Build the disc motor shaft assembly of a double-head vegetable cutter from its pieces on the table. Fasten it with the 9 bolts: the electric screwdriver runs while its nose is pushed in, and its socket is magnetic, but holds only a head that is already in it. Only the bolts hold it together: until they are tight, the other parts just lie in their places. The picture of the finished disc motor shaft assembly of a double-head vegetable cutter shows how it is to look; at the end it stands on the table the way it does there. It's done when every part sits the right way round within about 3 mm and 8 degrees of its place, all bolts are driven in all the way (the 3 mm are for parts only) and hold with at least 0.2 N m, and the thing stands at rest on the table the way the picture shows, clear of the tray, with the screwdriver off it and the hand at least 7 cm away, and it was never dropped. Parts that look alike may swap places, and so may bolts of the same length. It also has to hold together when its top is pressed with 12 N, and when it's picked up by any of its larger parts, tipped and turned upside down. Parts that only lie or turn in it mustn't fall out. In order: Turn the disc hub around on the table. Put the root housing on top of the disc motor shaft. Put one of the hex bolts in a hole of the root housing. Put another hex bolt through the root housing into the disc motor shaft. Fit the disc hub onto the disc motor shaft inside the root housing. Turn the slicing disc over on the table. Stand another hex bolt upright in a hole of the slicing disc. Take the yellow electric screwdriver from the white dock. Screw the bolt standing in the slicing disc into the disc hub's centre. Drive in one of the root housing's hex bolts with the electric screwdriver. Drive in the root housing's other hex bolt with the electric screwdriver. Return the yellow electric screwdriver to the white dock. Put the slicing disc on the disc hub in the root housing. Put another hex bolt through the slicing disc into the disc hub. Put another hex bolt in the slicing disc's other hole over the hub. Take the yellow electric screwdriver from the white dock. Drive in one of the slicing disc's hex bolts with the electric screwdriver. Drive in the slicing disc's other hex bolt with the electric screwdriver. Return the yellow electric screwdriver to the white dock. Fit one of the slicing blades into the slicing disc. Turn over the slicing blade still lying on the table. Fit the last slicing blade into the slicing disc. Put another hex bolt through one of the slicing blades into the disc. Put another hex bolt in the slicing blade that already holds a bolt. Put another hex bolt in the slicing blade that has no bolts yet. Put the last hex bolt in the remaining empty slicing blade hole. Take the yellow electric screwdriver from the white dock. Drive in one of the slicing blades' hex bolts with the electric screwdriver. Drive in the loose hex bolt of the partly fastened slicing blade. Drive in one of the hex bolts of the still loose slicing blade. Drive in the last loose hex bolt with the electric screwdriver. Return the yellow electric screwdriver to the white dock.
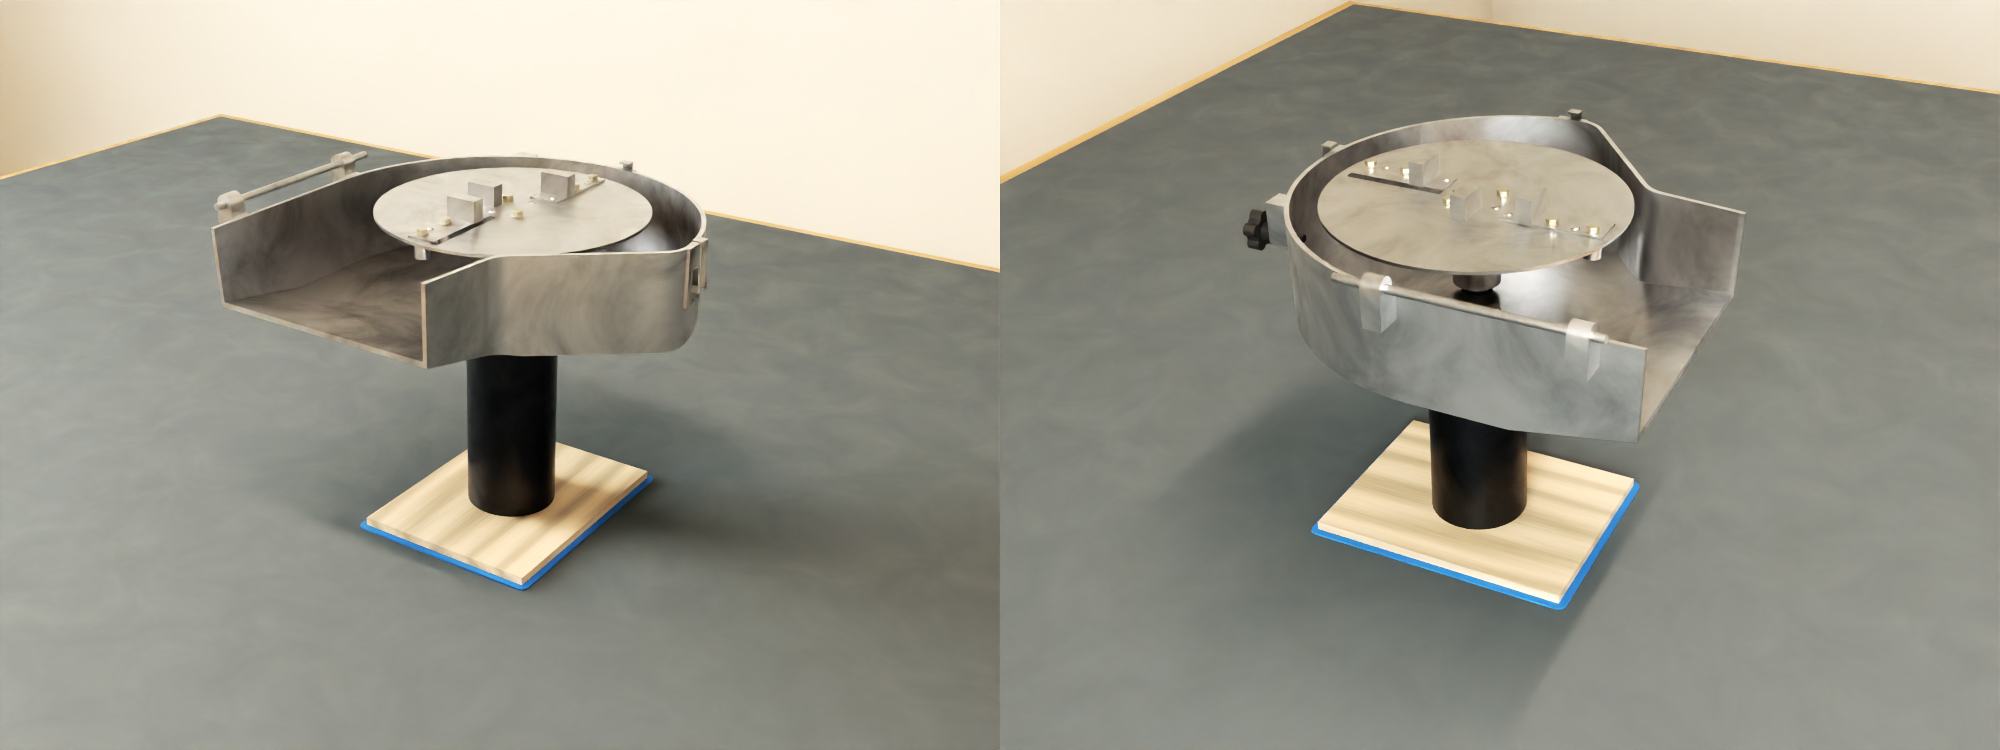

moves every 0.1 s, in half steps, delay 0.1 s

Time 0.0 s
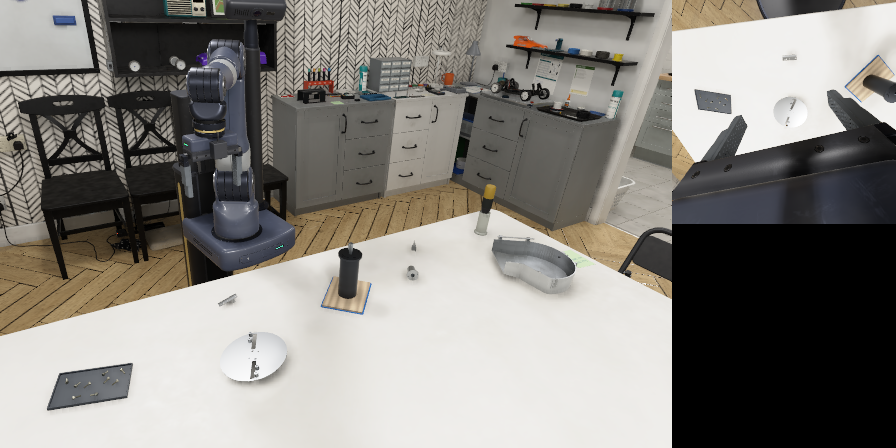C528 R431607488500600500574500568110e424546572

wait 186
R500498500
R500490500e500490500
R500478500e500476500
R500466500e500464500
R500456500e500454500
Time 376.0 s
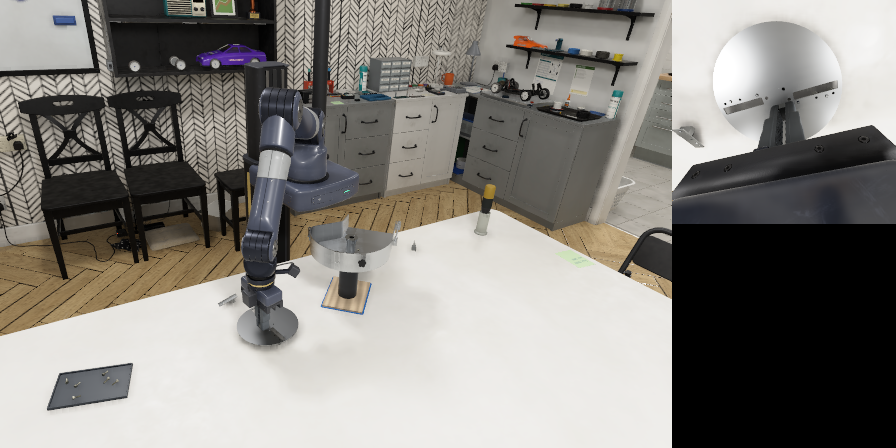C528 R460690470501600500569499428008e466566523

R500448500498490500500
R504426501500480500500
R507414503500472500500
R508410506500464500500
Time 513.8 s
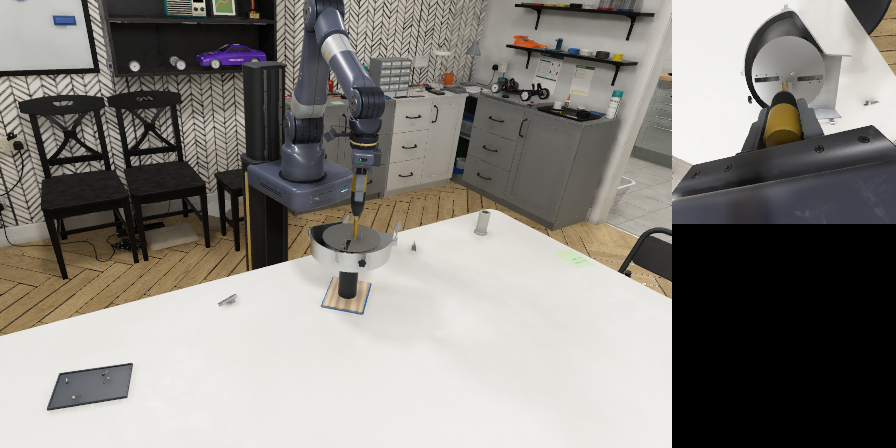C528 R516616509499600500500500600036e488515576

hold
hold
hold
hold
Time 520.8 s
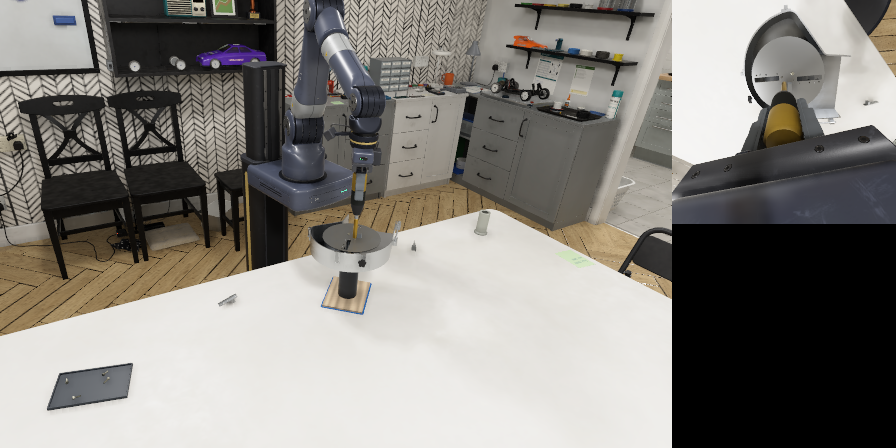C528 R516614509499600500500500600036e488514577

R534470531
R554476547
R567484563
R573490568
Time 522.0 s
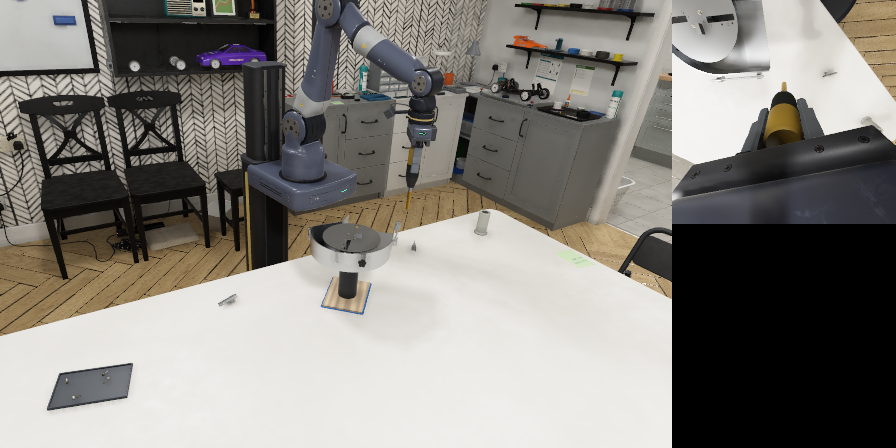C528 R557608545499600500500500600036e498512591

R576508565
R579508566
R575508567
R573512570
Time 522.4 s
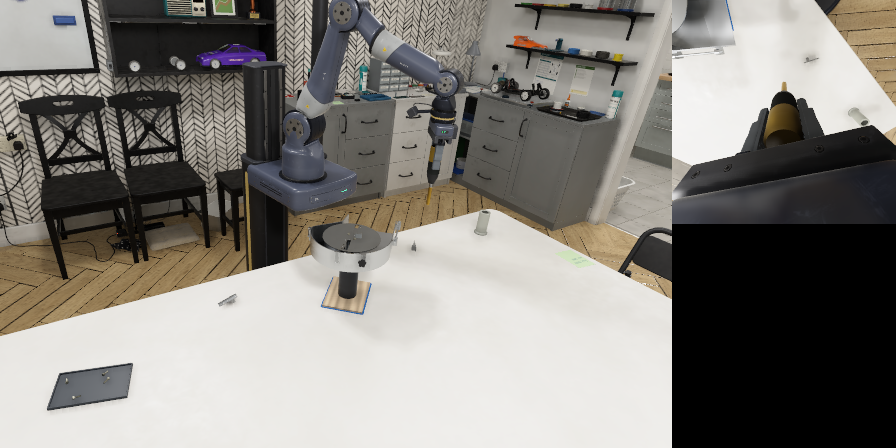C528 R575611560499600500500500600036e507515593

R573514570
R572514566
R574512565
R577512567
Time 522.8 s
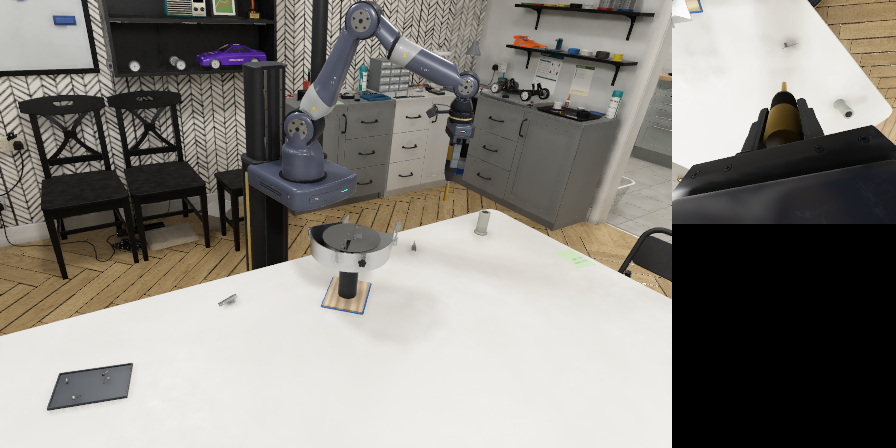C528 R591614575499600500500500600036e518520596

R574514565
R574518563
R574520565
R572520566
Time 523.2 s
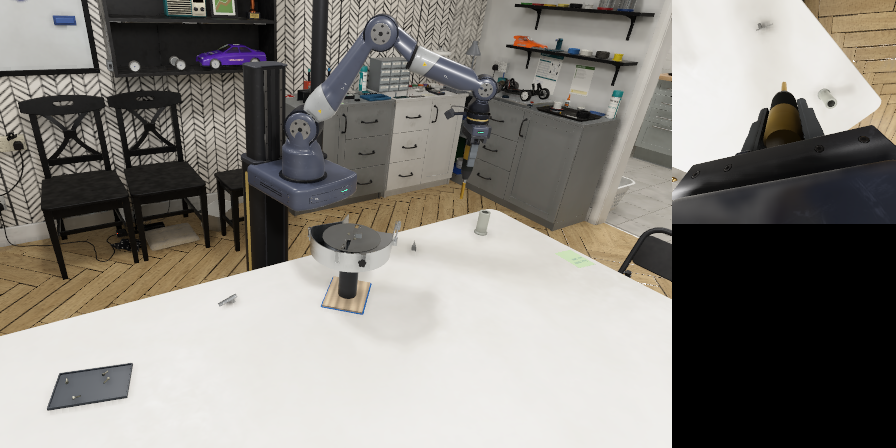C528 R608618590499600500500500600036e531528600

R572520566
R572524564
R571530562
R566538557
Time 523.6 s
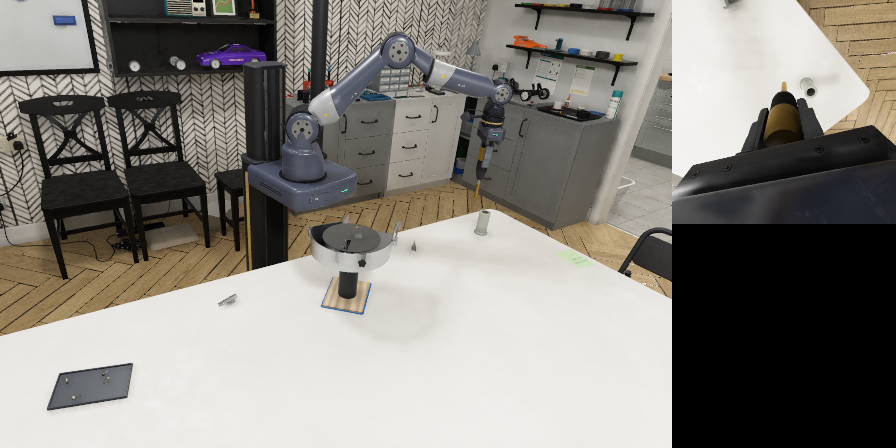C528 R625624604499600500500500600036e545540606

R559548552
R549554544
R528562526
R511570512
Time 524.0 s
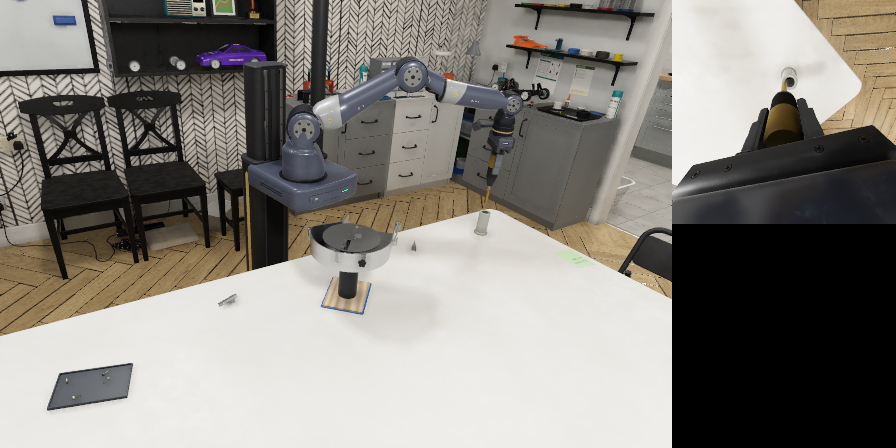C528 R638634616499600500500500600036e556558612

R503576503
R500580502
R496570501
R494548499
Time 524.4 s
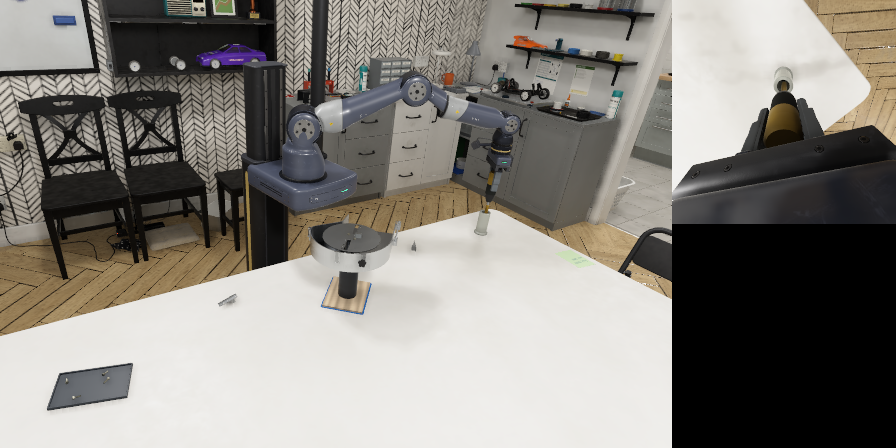C528 R641652618499600501500499600036e560568613

R496522499
R498504498
R498496498
hold
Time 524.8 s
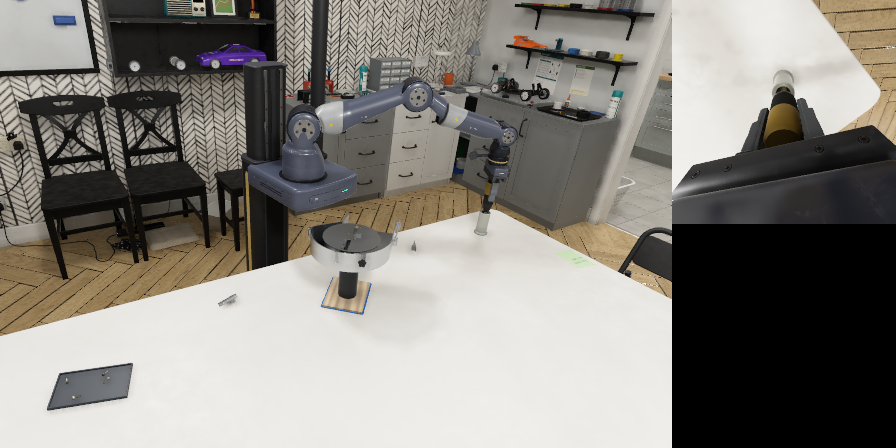C528 R640659618499600501500499600036e561571613

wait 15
R496496501
R492498502
R492502502
R494504499
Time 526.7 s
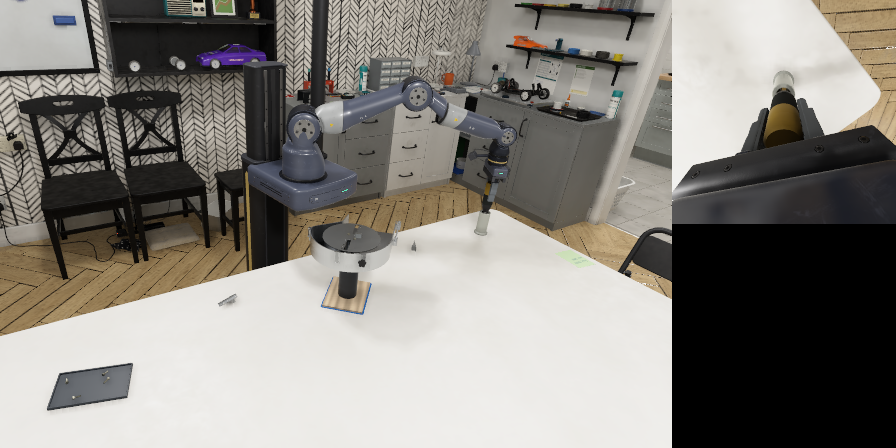C528 R640659618499600501500499600036e561570613

R496506499
R496506499
R496506499
R496504501
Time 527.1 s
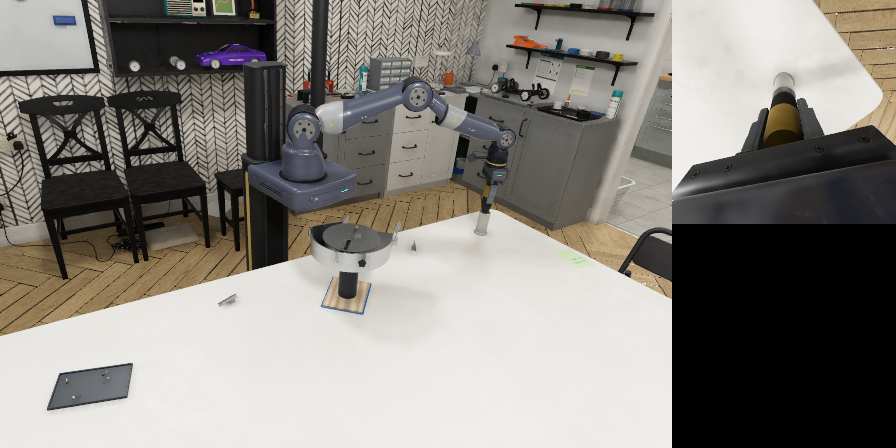C528 R640661618500600501500499600036e561571613

R498496500500500500500
hold
R496494499
hold
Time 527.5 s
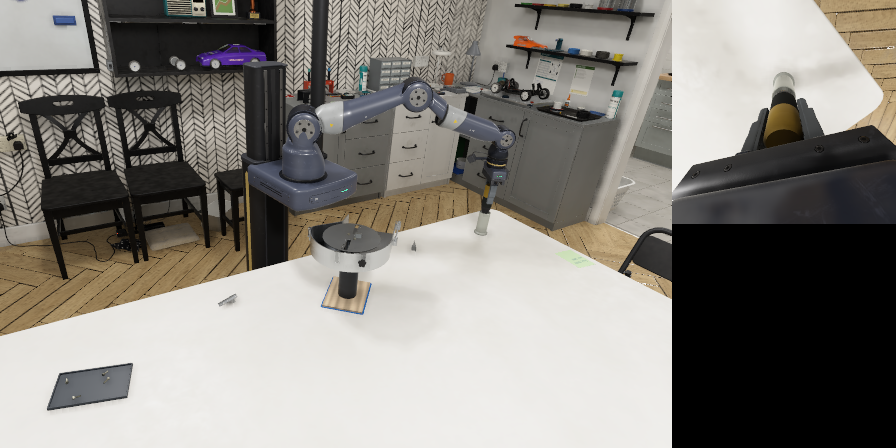C528 R640662618500600501500499600036e561571613

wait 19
R496496501
R498498500
R498500502
hold
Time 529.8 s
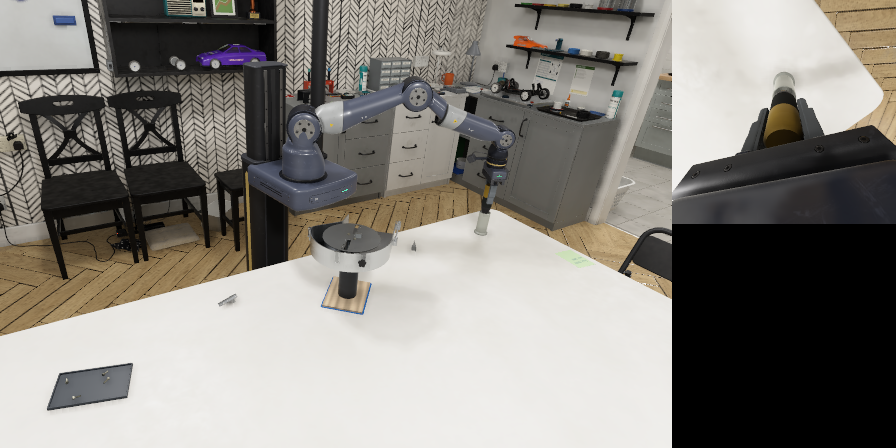C528 R640662618500600501500499600036e561571613

R496498501
hold
R496498501500500502500
hold
hold
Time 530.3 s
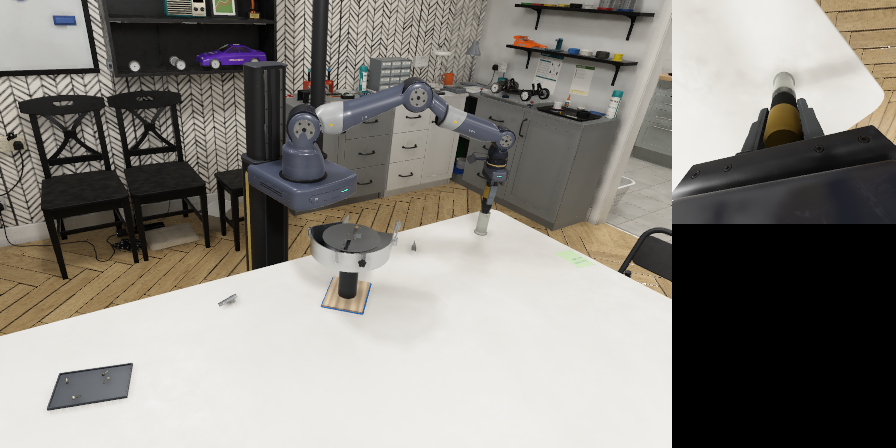C528 R640662618500600500500500600036e562571613

hold
hold
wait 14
R496498501500500500516
hold
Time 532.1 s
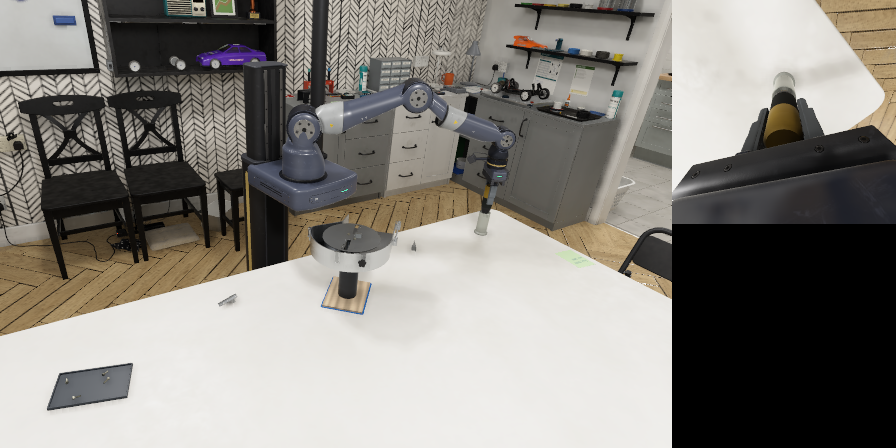C528 R640662618499600500500500600038e562572613

hold
hold
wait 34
R498496500
R498480500
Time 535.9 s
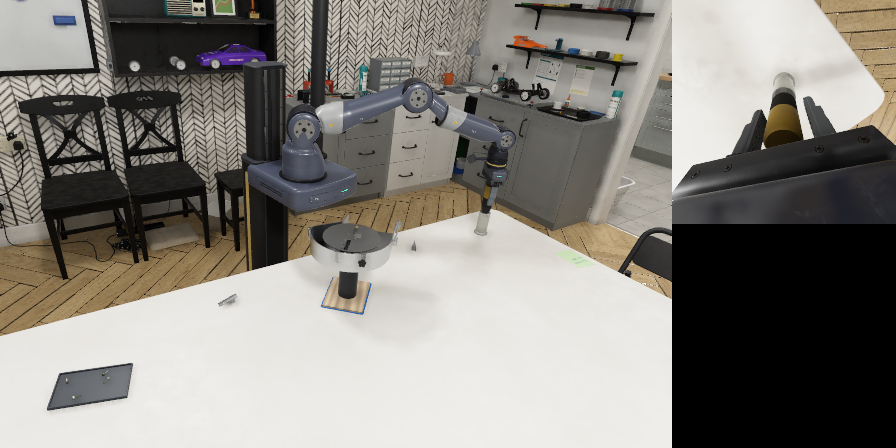C528 R640662618499600500500500600052e562572613

R498458500
R498432500
R498420498500500500475
R496422499
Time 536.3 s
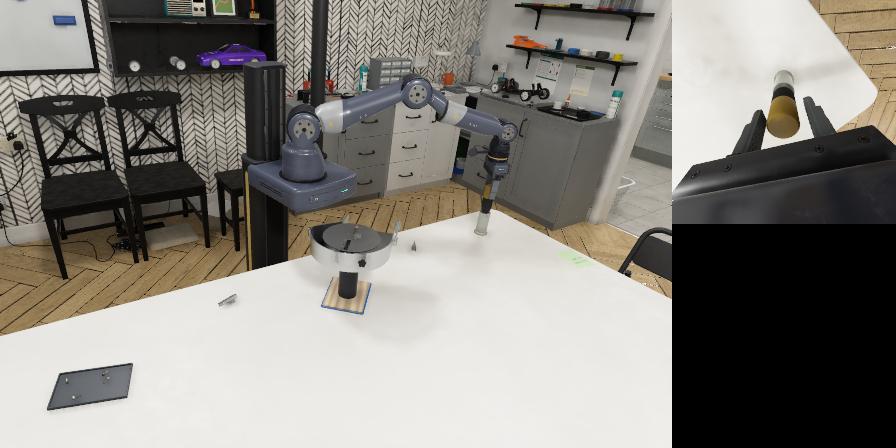C528 R640654618499600500500500600052e560567613

R489438498
R475462491
R459488483
R441516476
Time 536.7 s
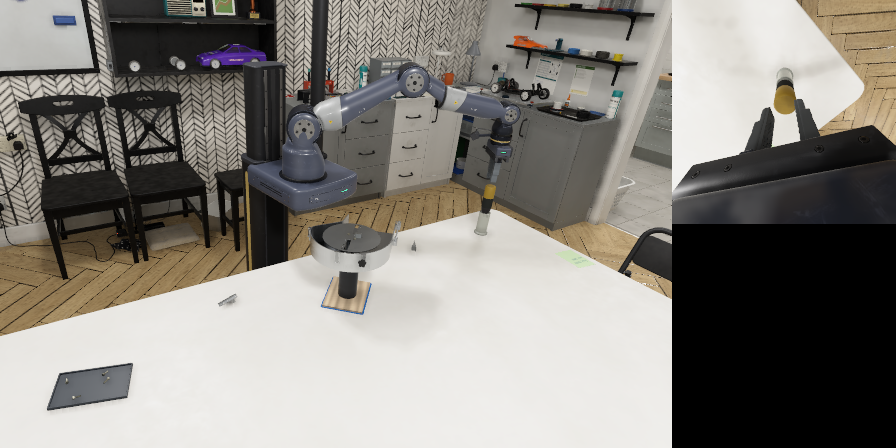C528 R638641617499600500500500600027e557559613

R428540471
R423554468
R421558467
R421562467500502500500
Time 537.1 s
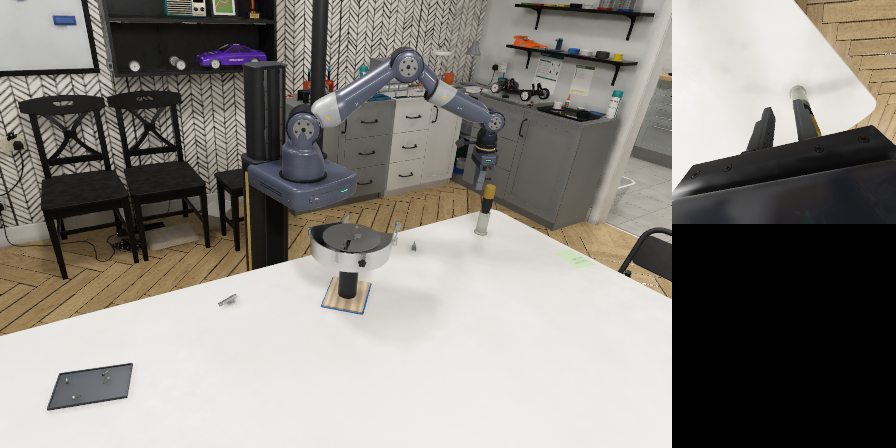C528 R623648611499600500500500600027e550548610

R421562467
R421564467
R423562468
R425560470500502500500
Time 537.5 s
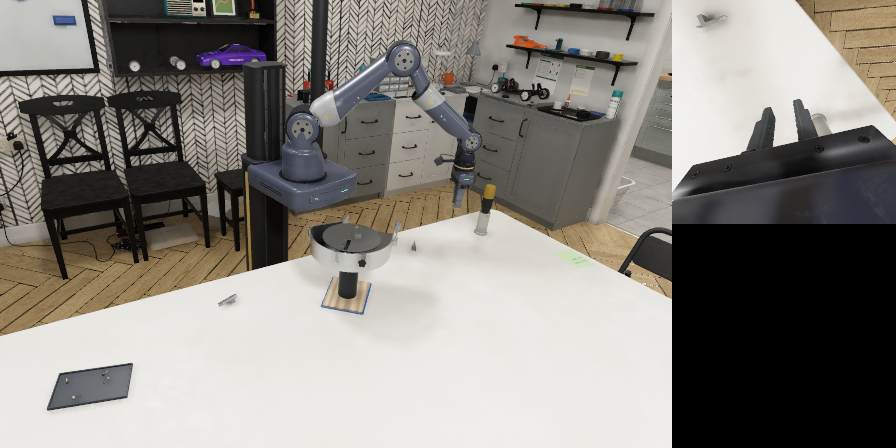C528 R606663604500600500501500600027e547544606

R430558473
R443548476
R456536479
R475518489
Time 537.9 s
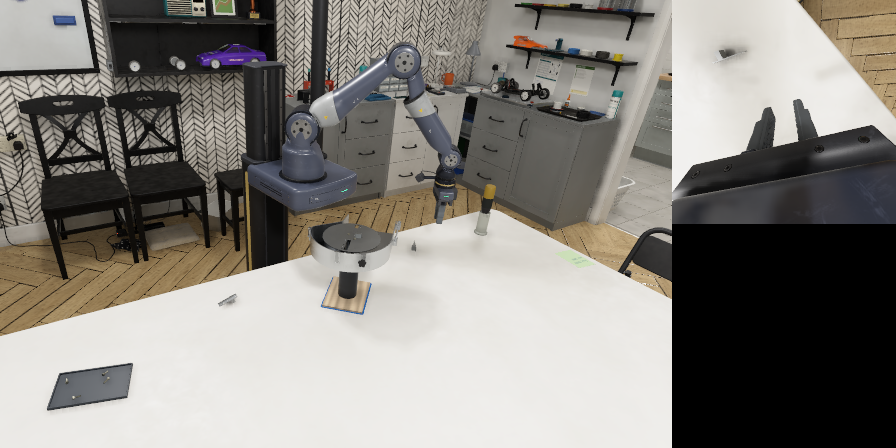C528 R592676598500600501502499600027e548545601

R489506496
hold
hold
hold
R498498500500500498500
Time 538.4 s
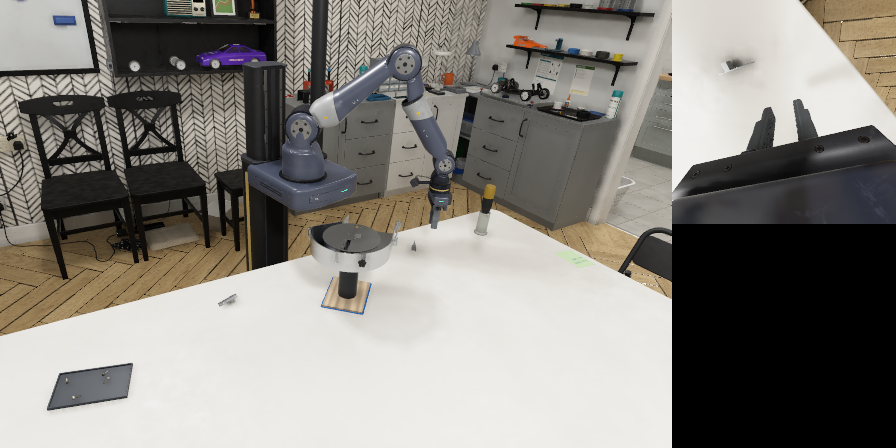C528 R589678596499600500502500600027e548546600

hold
hold
hold
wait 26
R493500497504508501500
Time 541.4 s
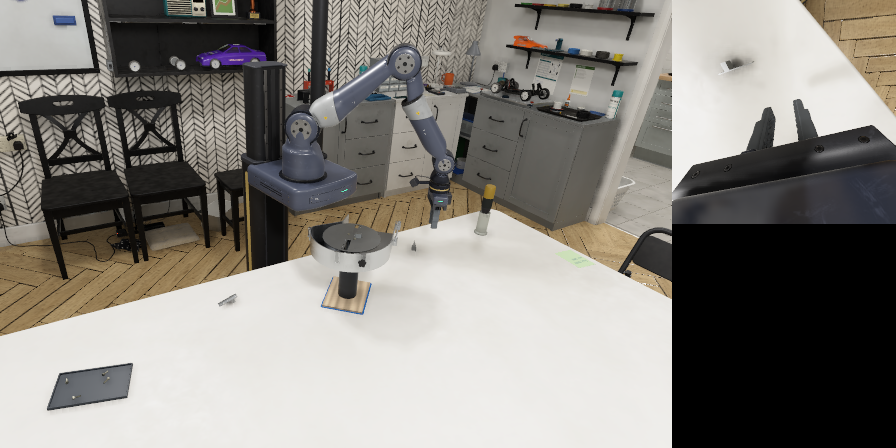C528 R589678596500600500502500600027e548545600

R482500492516530500500
R473502488526550498500
R473500488530560497500
R475500491531562499500
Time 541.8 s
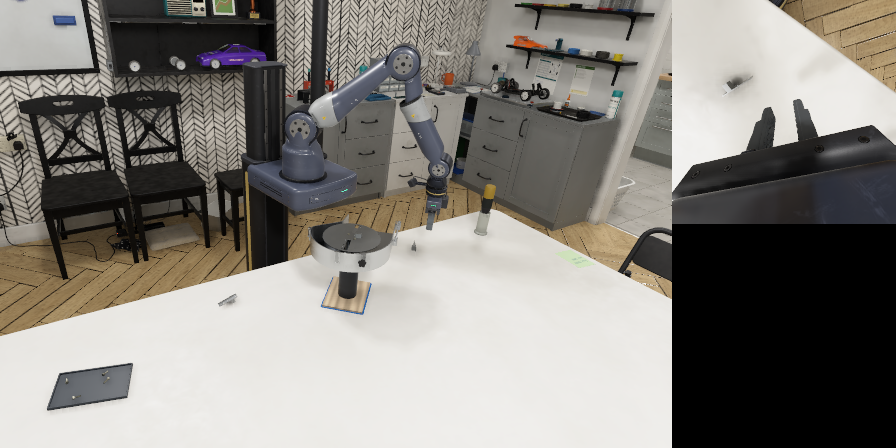C528 R585679595502599514528486595027e547545595

R478500493533562501500
R480500492533562499500
R484498491533564499500
R484496491533564499500
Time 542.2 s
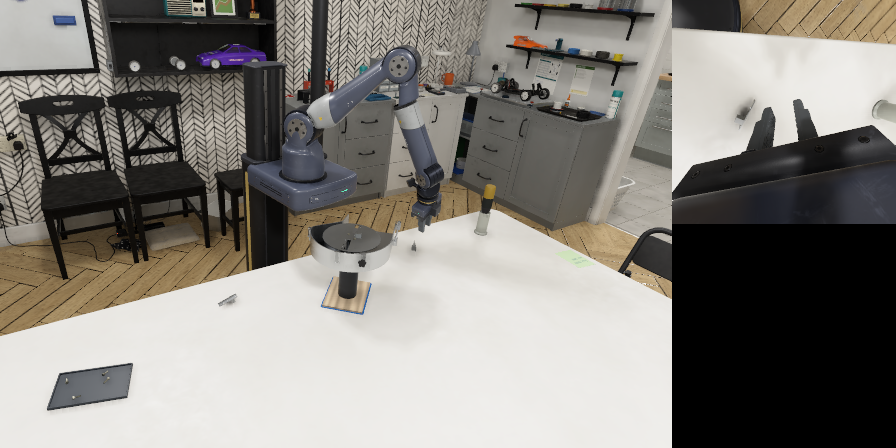C528 R581679593514593533568466566027e545545585

R486496491533562499500
R487496489533564499500
R489496488533564499500
R489496488533562499500
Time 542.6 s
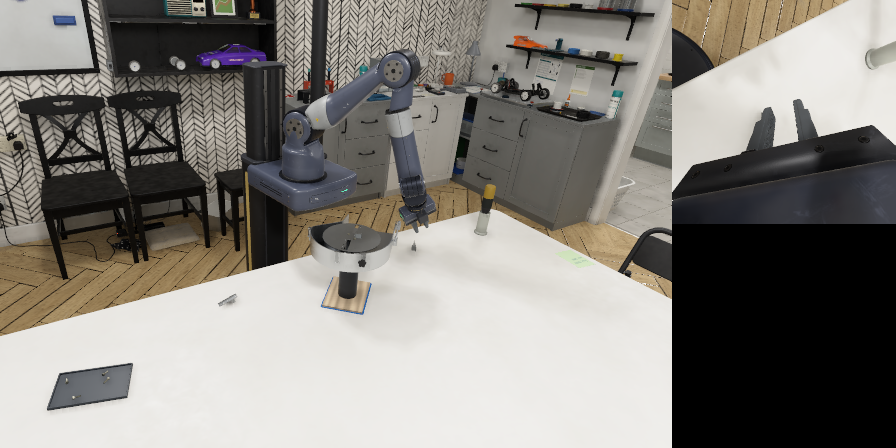C528 R578678591534583544588455517027e542547575

R489498488533564499500
R491498486531564499500
R488498484531562499500
R488500484533562499500
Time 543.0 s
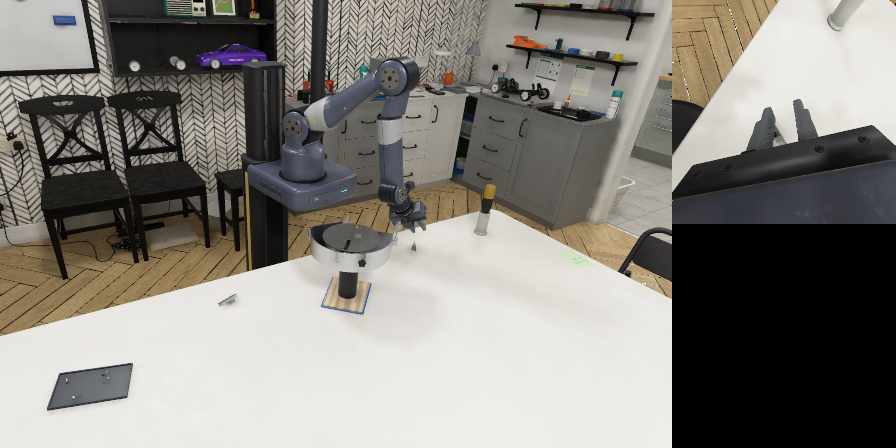C528 R576678588555573541583458464027e540551567

R488502482533564499500
R486506483530564497500
R483510481531564499500
R485516481531562499500
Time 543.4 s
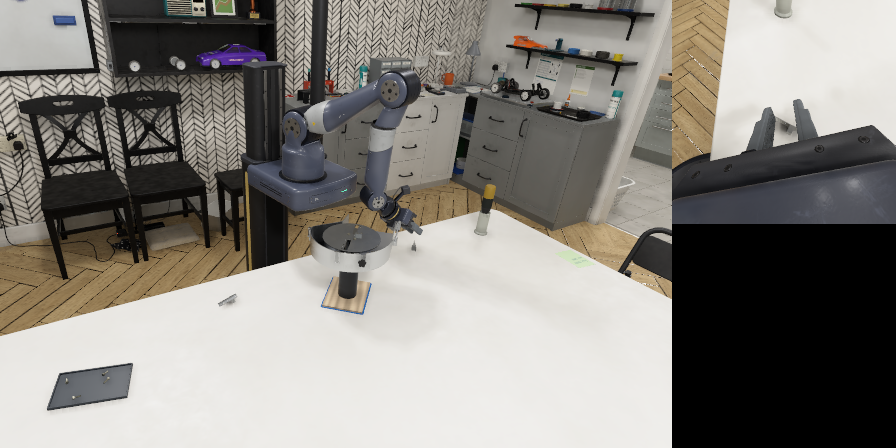C528 R573679585572564527555471421027e541558561

R488522482533564499500
R491528486530560497500
R493534487526552498500
R496532491520540500500
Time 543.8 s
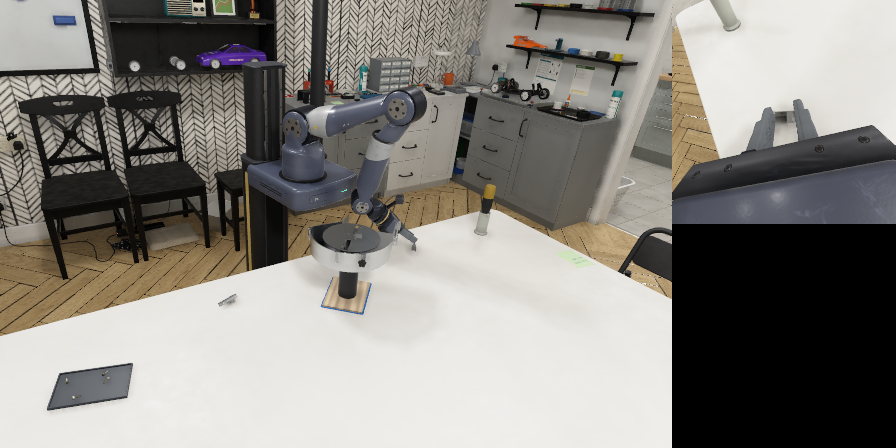C528 R571685581580559506513493401027e547569561

R497516495508520500500
hold
R498498500500500500500
hold
hold
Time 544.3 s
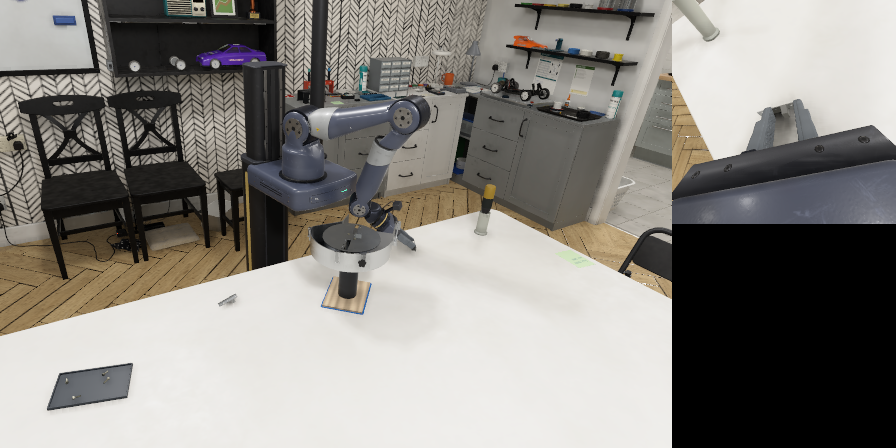C528 R571688580581559499499499400027e551575564

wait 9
R498500500
R498504502500502500500
R500510502
R500512502
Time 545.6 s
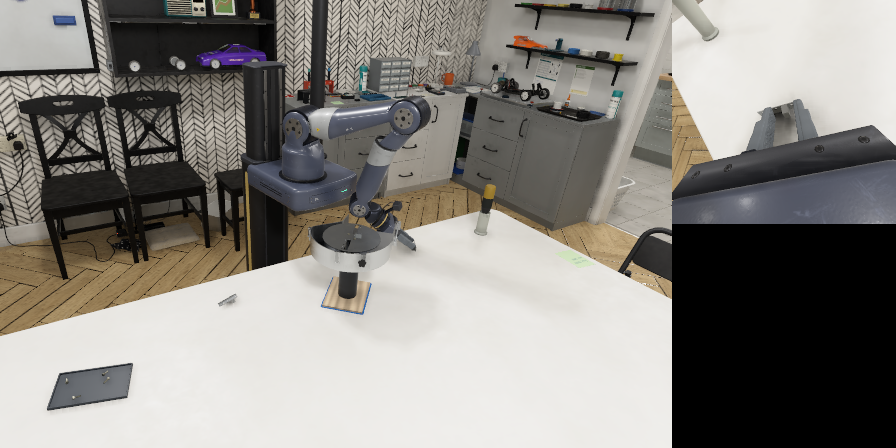C528 R571689580581559499499499400027e551576564

R500510500
R500506498500500498500
hold
R498500500
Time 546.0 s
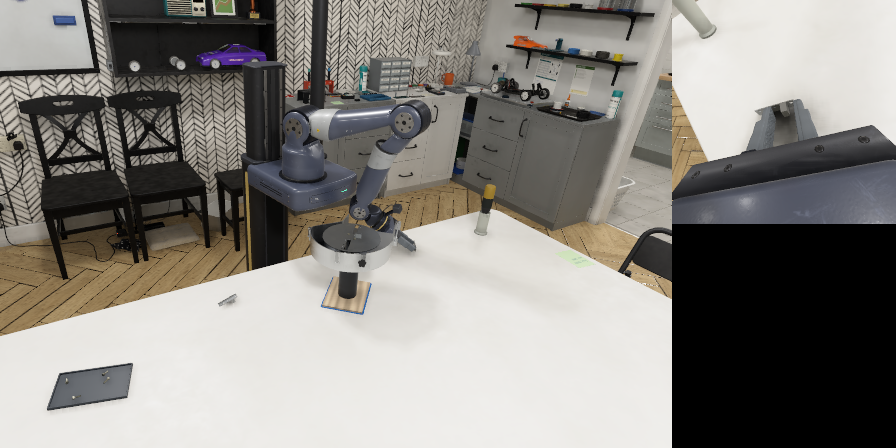C528 R571691580581559498499499400027e552579564

R498500500500500500473
hold
hold
hold
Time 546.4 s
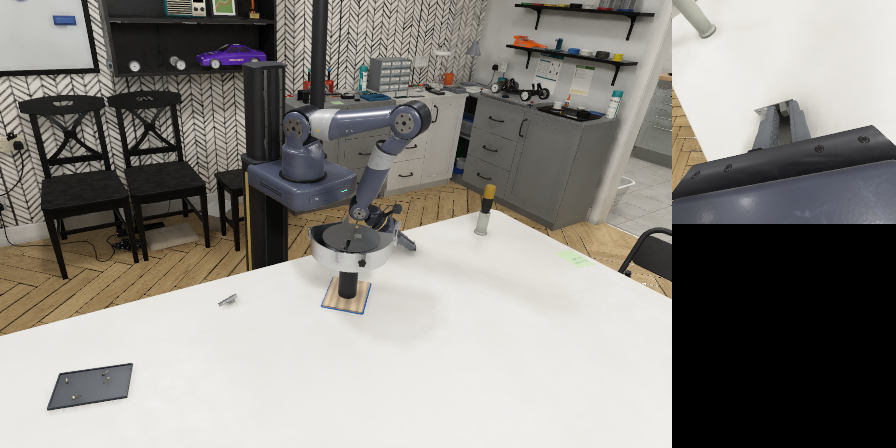C528 R571691580581559498499499400012e552579564

hold
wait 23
R498498500
R496480501504500499500
R497456503509500496500
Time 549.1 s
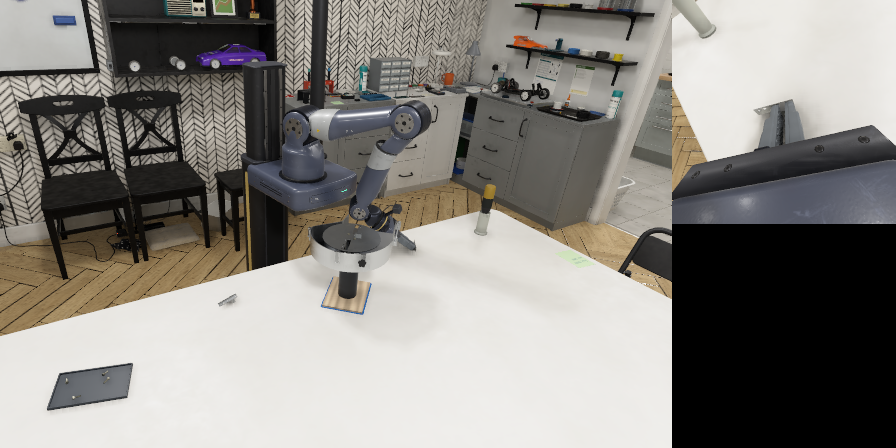C528 R571691580581559498499499400007e552579564

R498432502518500490500
R500414502529500485500
R498400500539498483500
R496394499547496479500
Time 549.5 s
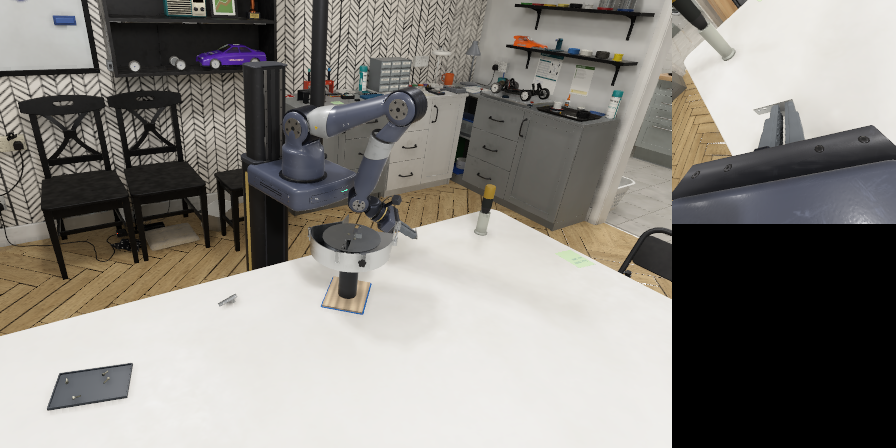C528 R571677581584553506499513401007e546567560

R491390496549490479500
R487392495549482483500
R483396489542474488500
R478398484536466494500
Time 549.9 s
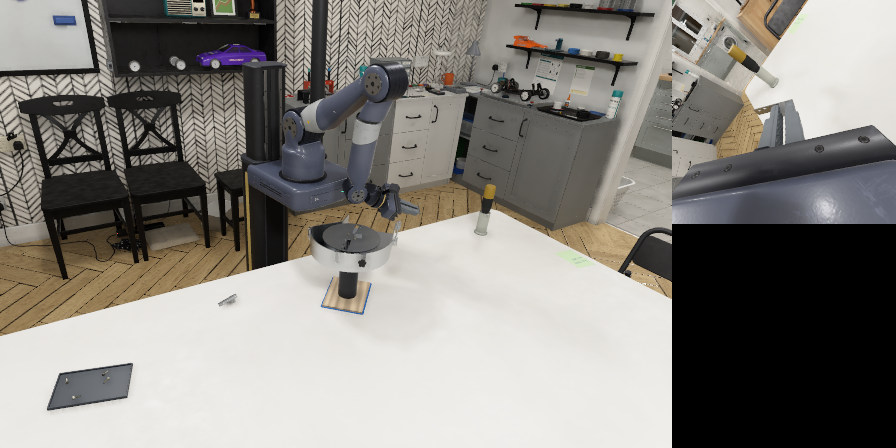C528 R569654580589536528509546412007e528551552

R470410476523458503500
R462422470509454512500
R459440462497456523500
R457456456487462534500
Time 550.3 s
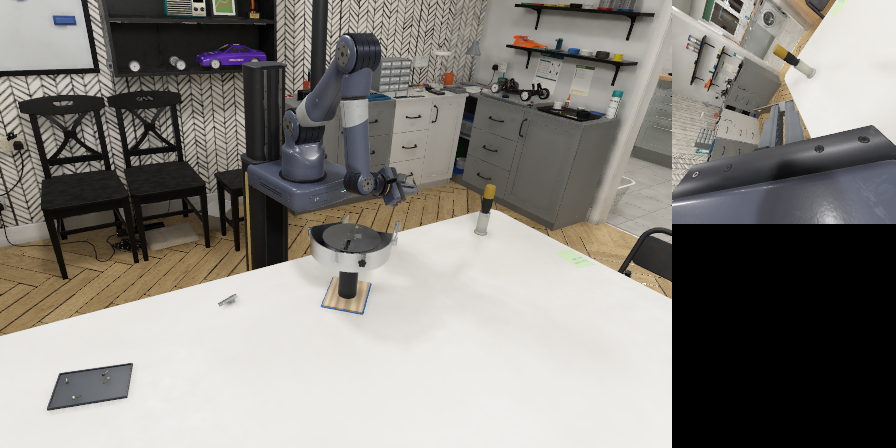C528 R563635575576531558531561427007e510534554

R456470452482468539500
R454478451479474542500
R456486449476480546500
R458492448474484549500
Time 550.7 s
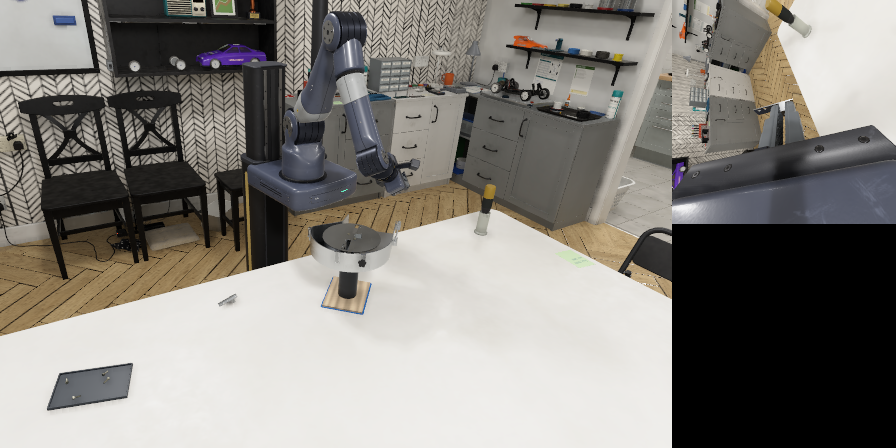C528 R553627564548556568531562427007e502524564

R458496448474488549500
R457498446474492547500
R457500444472496549500
R456504442470498550500
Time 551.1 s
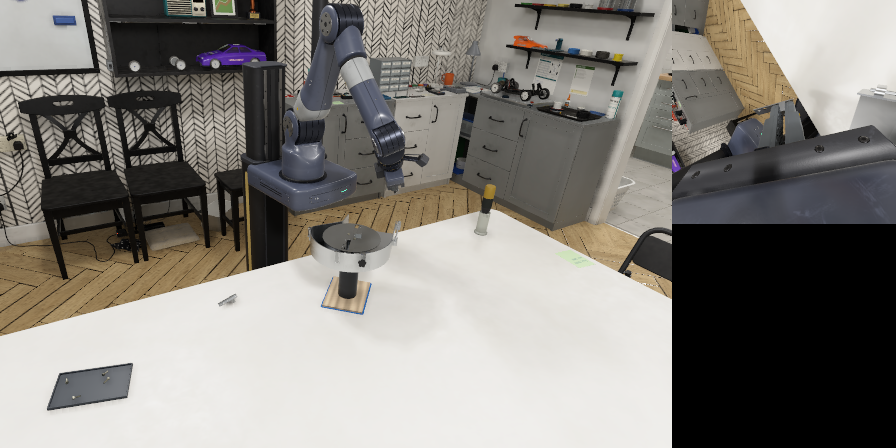C528 R544626553518580557516555418007e500520569

R456508442468500550500
R454508441468504548500
R451510435468506548500
R448512432468506548500
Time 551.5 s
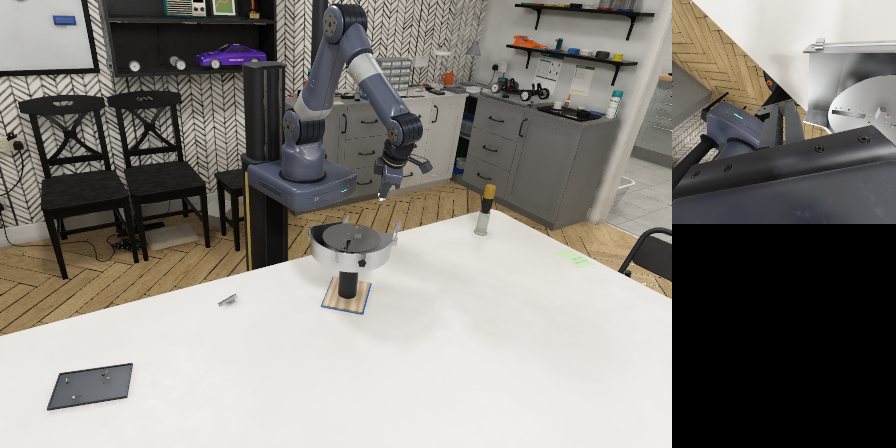C528 R534627539485592537496537407007e503521570

R445522430468508548500
R448530432469508546500
R457540446476506540500
R472544467484502530500
